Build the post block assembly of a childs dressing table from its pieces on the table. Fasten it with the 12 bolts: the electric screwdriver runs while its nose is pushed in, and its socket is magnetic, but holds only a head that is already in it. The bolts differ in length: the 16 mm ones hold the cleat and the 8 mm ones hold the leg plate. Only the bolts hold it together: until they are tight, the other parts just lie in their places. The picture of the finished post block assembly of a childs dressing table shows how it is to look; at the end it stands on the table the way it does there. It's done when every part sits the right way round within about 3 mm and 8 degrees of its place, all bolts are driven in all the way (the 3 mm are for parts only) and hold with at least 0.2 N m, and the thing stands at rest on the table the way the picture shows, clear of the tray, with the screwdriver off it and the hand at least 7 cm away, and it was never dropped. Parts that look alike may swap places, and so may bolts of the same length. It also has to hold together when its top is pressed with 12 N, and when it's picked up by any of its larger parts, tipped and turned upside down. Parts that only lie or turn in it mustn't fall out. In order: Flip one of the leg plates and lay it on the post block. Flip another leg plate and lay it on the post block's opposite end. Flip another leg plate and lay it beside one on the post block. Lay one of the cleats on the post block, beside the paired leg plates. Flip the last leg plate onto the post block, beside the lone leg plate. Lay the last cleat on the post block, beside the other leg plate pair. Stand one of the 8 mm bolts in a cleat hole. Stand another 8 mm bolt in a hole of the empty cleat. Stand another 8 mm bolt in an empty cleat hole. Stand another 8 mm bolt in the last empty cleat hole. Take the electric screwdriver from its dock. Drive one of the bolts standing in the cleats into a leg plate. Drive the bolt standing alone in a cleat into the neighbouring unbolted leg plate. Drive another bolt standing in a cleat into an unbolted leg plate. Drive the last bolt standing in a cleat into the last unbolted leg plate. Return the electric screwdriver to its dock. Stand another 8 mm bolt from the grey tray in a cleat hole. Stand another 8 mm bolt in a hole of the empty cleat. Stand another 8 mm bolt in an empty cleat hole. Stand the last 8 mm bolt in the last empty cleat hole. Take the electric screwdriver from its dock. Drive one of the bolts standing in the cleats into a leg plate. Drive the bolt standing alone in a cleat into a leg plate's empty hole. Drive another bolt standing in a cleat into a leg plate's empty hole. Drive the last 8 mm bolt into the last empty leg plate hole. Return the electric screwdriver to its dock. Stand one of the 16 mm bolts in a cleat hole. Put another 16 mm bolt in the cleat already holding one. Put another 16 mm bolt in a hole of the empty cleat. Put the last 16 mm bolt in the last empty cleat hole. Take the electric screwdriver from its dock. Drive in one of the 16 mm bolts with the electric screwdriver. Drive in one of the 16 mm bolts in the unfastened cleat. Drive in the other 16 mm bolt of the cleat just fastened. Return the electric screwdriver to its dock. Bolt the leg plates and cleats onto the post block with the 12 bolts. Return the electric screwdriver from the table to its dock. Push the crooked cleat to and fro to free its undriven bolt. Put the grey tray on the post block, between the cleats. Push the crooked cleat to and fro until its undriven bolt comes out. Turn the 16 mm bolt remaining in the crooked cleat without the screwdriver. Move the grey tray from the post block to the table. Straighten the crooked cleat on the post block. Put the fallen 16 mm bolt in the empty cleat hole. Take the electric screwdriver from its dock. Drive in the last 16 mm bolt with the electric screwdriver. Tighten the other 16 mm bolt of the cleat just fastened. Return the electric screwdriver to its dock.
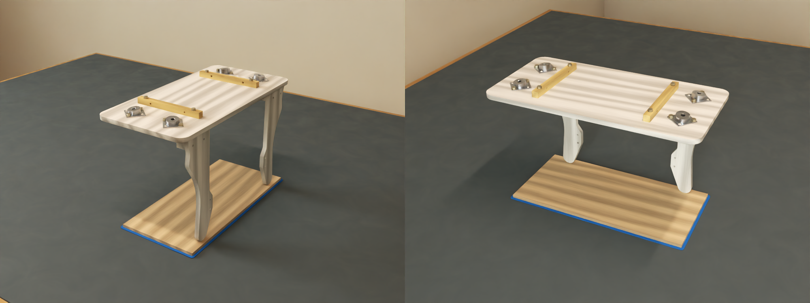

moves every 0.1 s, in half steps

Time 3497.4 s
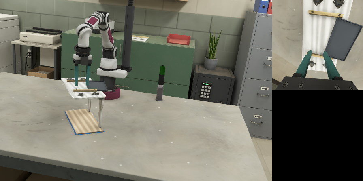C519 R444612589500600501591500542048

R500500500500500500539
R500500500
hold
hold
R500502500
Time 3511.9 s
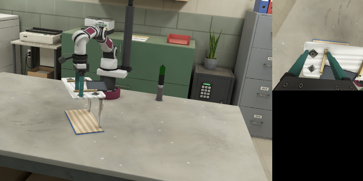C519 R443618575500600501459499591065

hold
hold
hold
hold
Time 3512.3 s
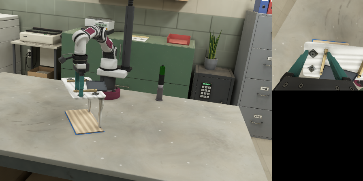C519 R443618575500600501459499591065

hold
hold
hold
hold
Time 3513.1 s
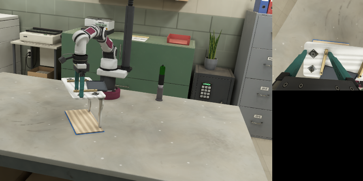C519 R443618574499600501458499591076

R500498500
R500490500
R500482500
R500476500
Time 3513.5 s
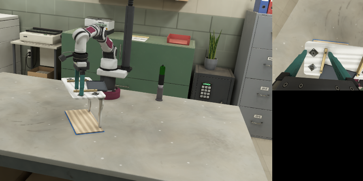C519 R443615574499600500458499591076

R498476501500498500500
R496484508500492500500
R492494513503486500500
hold
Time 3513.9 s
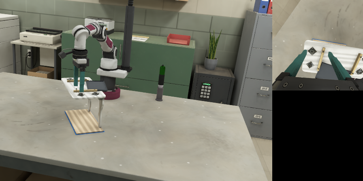C519 R442612576499600501452499588076

R498500504500496500500
hold
R501500502500500500460
R500500500500500500460
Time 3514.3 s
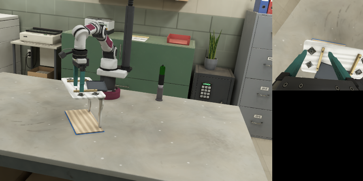C519 R442612576499600501452499587076

R500500500500500500460
R500500500500500500460
R500500500500500500460
R500500500500500500460
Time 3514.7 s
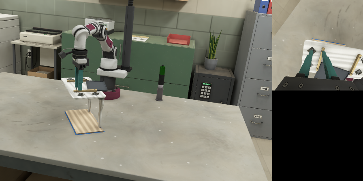C519 R442612576499600501451499587025

R500500500500500500468
hold
hold
hold
R500502500
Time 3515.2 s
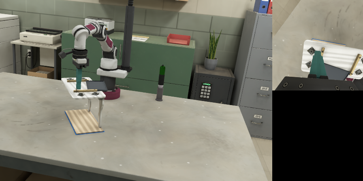C519 R442612576499600501451499587000

R500510500
R500518500
R500518500
R500514500
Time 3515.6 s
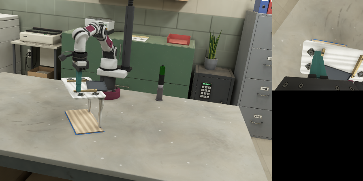C519 R442616576499600501451499587000

R500512500
R500508500
R500504500
hold
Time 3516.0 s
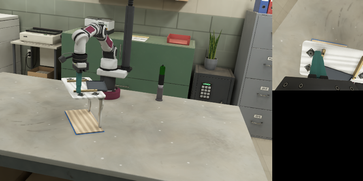C519 R442617576499600501451499587000

hold
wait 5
R500500500500500500514
R500500500500500500512
hold
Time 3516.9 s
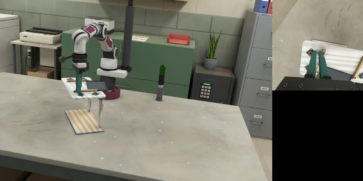C519 R442617576499600501451499587009

hold
R500502500500500500518
R501502502
hold
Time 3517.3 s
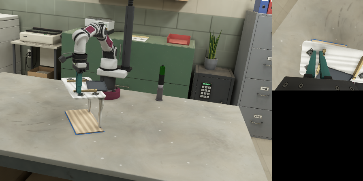C519 R442617577499600501452499588013

hold
R502502499
hold
hold
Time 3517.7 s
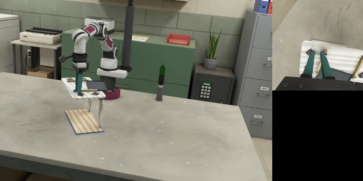C519 R442617577499600501452499588018

hold
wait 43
R500502500
hold
R501502502
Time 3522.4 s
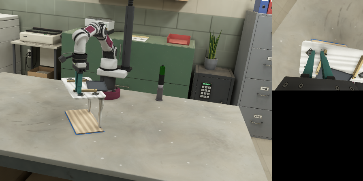C519 R442617577499600501452499588018

hold
R501502502
hold
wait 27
R501502502500498500491
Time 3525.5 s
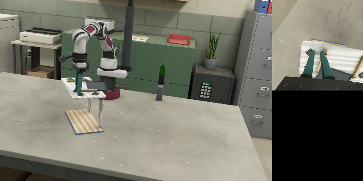C519 R442617577499600501452499588018

hold
hold
hold
R500500500
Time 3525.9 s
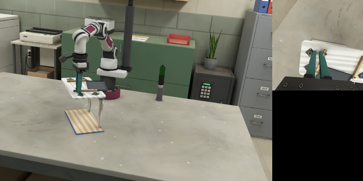C519 R442617577499600501452499587009

R500494500
R499486498
R499480498
R500480500500502500500
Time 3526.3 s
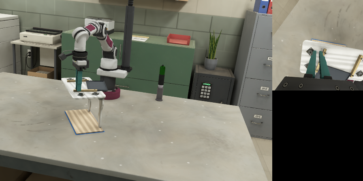C519 R442614577499600501452499587009

R500486500502530499500
R500494500500564500500
R500500500500586500500
R503500500500590500500
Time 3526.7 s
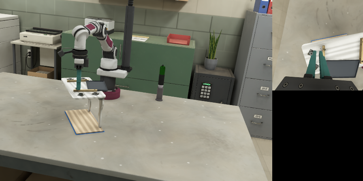C519 R442613577499600501496499600009

R500500500500590500500
R500500500500592500500
R498500501500592500500
R498500501500590500500
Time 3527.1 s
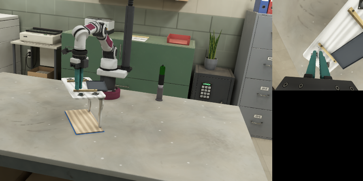C519 R442613577500600501558500581009

R500498500500590500500
R501500502500588500500
R504500519500562500500
R508500541
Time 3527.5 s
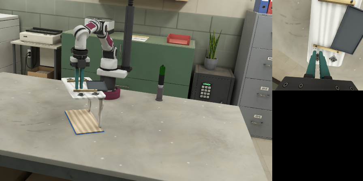C519 R443613580500600500591500542009

R509498556
R507498557502500499540
R504498539502500499540
R503498518502500499540
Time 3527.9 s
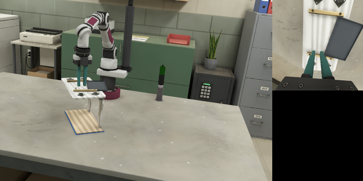C519 R444613589500600500591500541023

R501500504503498500540
R500500500501498502540
R500500500500500500535
hold
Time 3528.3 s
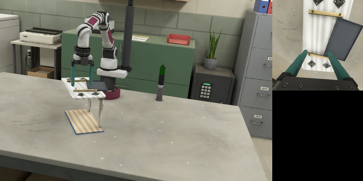C519 R444612589500600500591500542074

hold
hold
R500508500
R500518500
R500520500
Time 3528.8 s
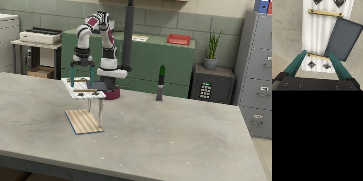C519 R444614589500600501591500541080

R500516500
R501512502
R500508500
R502504499
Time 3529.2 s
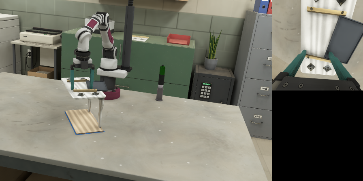C519 R444617589500600501591500541080

hold
hold
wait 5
R497500500
R492500499
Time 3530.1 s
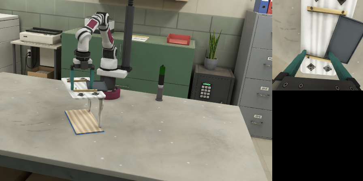C519 R444617589500600500591500542080

R490500497
R496500495
R501500492
R504500489
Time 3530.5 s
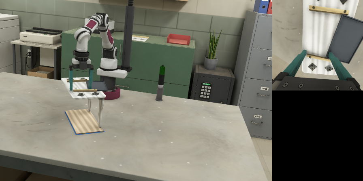C519 R443617588500600501591500541080

R504500492
hold
R502500499
R502500499500500500480
hold
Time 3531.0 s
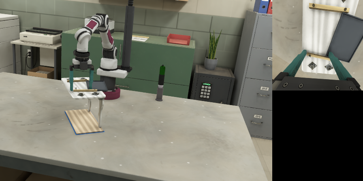C519 R443617587500600501591500541080

hold
hold
hold
hold
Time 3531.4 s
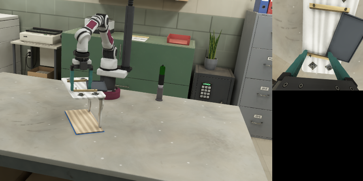C519 R443617587500600501591500541073

hold
hold
hold
hold
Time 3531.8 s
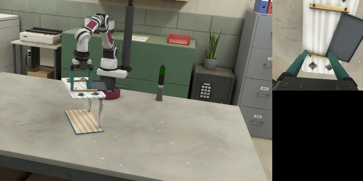C519 R443617587500600501591500541072

hold
hold
hold
hold
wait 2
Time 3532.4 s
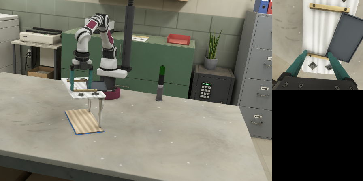C519 R443617587500600501591500541072

hold
hold
hold
hold
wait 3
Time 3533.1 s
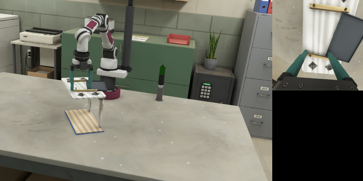C519 R443617587500600501591500541072

hold
hold
hold
hold
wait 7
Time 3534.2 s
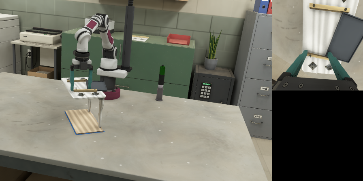C519 R443617587500600501591500541072

hold
hold
hold
hold
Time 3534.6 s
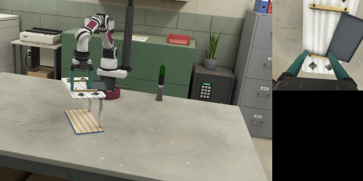C519 R443617587500600501591500541072

hold
hold
hold
hold
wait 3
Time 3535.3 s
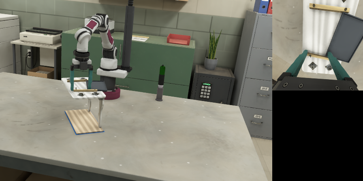C519 R443617587500600501591500541072

hold
hold
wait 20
R503500500500498500514
hold
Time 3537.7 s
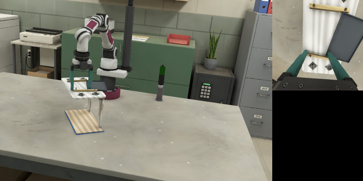C519 R443617587500600501591500541072

hold
hold
R500496500
R498488501
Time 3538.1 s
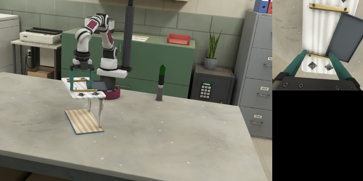C519 R444617587500600501591500542080

R498482501
R497478500
R499482498500484500500
R500490500500444500500
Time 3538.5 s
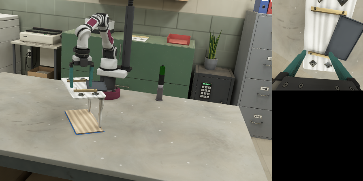C519 R443613587500600500589500546080

R500498500500408500500
R500500500500394500500
R500500500500392500500
R500500500500392500500
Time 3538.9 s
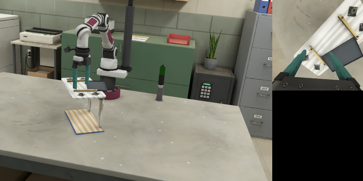C519 R443613587500600501546500589080

R500500500500392500500
R500500500500392500500
R500500490500408500500
R499498468500448500500
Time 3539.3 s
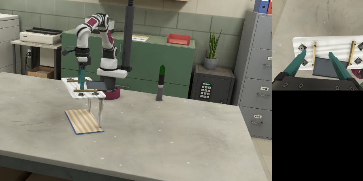C519 R443613586499600501465499593080

R497498452
R497500445
R497502452
R497502472
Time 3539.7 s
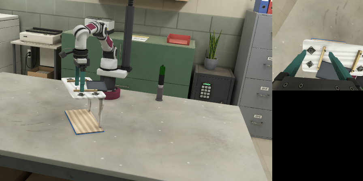C519 R443612576499600502458498591080

R498504491
R499512498
R502518499
R500520500
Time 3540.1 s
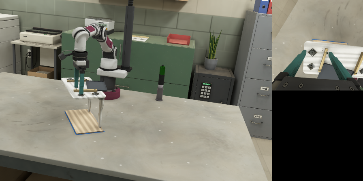C519 R443615575499600501458499591080

R500516500
R500512500
R500508500
hold
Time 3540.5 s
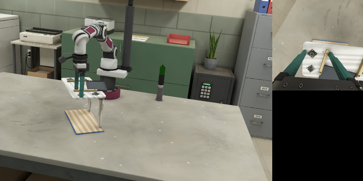C519 R443618575499600501458499591080

hold
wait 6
R500500500500500500492
hold
hold
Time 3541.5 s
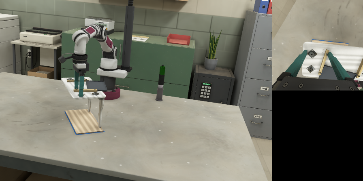C519 R443618575499600501458499591074

hold
R502500499500500500481
R503500498
hold
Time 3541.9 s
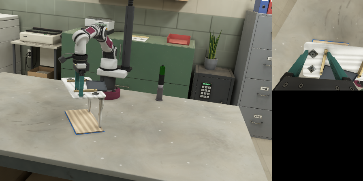C519 R443617575499600500459499591066

R503502500
R502502499
R503500498
R503500498
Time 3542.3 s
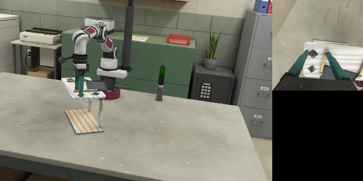C519 R443618574499600501459499591065

hold
hold
hold
hold
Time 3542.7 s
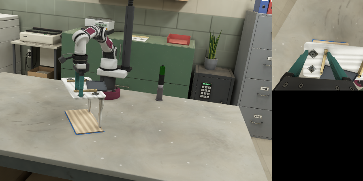C519 R443618574499600501459499591065

hold
hold
hold
hold
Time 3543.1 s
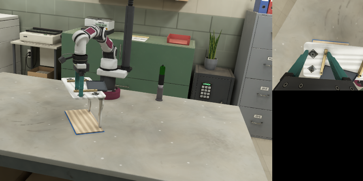C519 R443618574499600501459499591065

hold
hold
R503500498500496500514
R503500498500496500510
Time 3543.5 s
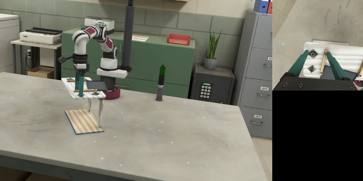C519 R443618574499600501459499591065

hold
hold
R500496500
R501486502
